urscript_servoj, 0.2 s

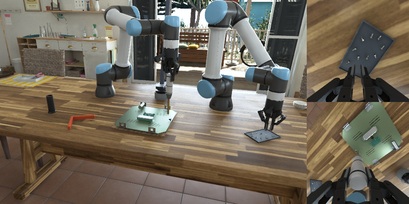R joints 47 19 79 98 90 90, 388 131 1031, 1 -1 -100, -68 -73 0, 35. L joints -55 2 137 139 90 101, 381 649 813, 0 0 -100, -40 -92 -1, 13. Camera 1522 347 1338, -90 -24 -37, -26 96 1
servoj([0.8260, 0.3327, 1.3748, 1.7066, 1.5784, 1.5780]) # right
rq_move(149) # right
servoj([-0.9647, 0.0283, 2.3930, 2.4236, 1.5702, 1.7622]) # left
rq_move(216) # left

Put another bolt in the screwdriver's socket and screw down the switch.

servoj([0.8415, 0.3416, 1.3856, 1.7264, 1.5782, 1.5931]) # right
rq_move(187) # right
servoj([-0.9529, 0.0606, 2.3999, 2.4622, 1.5700, 1.7179]) # left
rq_move(230) # left
